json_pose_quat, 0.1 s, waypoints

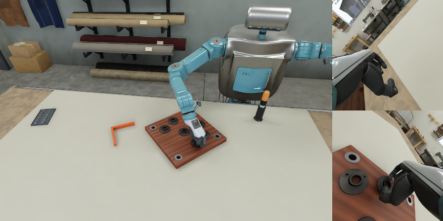R 667 -302 797, -1 -2 -100, 79 62 -2, 12, tips 18 28 107, 18 66 107, 6 45 63. L 517 285 987, 1 0 -100, -100 9 -1, 23, tips 17 -20 107, 17 -73 108, 6 -43 74. Base. Camera 1351 -308 1550, -76 -16 -63, -18 98 -3
{"right": {"position": [0.667, -0.302, 0.797], "rotation": [0.001, -0.438, -0.899, 0.011], "gripper": 0.012, "thumb": [0.018, 0.028, 0.107], "index": [0.018, 0.066, 0.107], "middle": [0.006, 0.045, 0.063]}, "left": {"position": [0.517, 0.285, 0.987], "rotation": [0.002, -0.674, 0.739, -0.002], "gripper": 0.023, "thumb": [0.017, -0.020, 0.107], "index": [0.017, -0.073, 0.108], "middle": [0.006, -0.043, 0.074]}, "base": [0.000, 0.000, 0.000]}

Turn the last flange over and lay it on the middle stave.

{"right": {"position": [0.666, -0.301, 0.790], "rotation": [0.022, -0.431, -0.902, 0.005], "gripper": 0.000, "thumb": [0.018, 0.034, 0.105], "index": [0.018, 0.062, 0.106]}, "left": {"position": [0.517, 0.286, 0.987], "gripper": 0.024, "thumb": [0.016, -0.020, 0.107], "index": [0.017, -0.073, 0.107]}}
